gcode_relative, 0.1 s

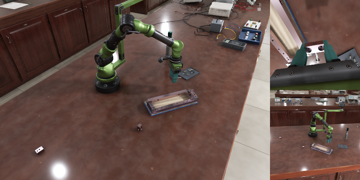R 388 181 855, 0 0 -100, -67 75 0, 46. Camera 727 -774 1572, -42 65 -63, 85 53 -2

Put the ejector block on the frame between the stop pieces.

G91 G1 X5.5 Y-6.2 Z1.1 A-0.1 B-0.2 C-3.9 S35.6
